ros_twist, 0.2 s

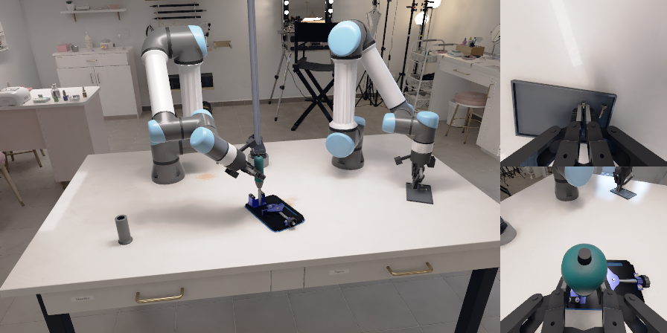R 401 -57 157, -32 68 -66, 90 43 0, 35. L 347 601 29, 0 0 -100, -96 29 0, 3. Camera 1625 -211 785, -89 9 -44, 12 99 -3

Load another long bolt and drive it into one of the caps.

right_twist: {linear: {x: 0.000, y: 0.000, z: 0.000}, angular: {x: 0.00, y: 0.00, z: 0.00}}
right_gripper: {position: 0.025}
left_twist: {linear: {x: 0.000, y: 0.000, z: 0.000}, angular: {x: 0.00, y: 0.00, z: 0.00}}
left_gripper: {position: 0.000}
